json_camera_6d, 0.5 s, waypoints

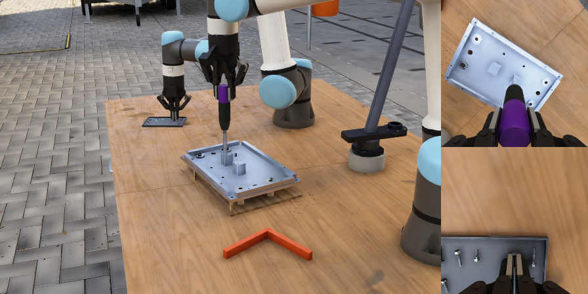R -167 -121 1908, 0 92 39, 99 5 -10, 2. L 10 -146 1349, 3 92 38, -85 -18 49, 31. Camera 1393, -4 -93 -38
{"right": {"position": [-0.167, -0.121, 1.908], "rotation": [0.112, -0.386, 0.915, 0.994, 0.046, -0.102], "gripper": 0.002}, "left": {"position": [0.010, -0.146, 1.349], "rotation": [-0.521, 0.338, -0.784, -0.853, -0.176, 0.491], "gripper": 0.031}}

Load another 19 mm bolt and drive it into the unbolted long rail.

{"right": {"position": [-0.167, -0.122, 1.907], "rotation": [0.103, -0.380, 0.919, 0.995, 0.044, -0.094], "gripper": 0.000}, "left": {"position": [0.010, -0.143, 1.350], "rotation": [-0.525, 0.339, -0.781, -0.851, -0.177, 0.495], "gripper": 0.000}}
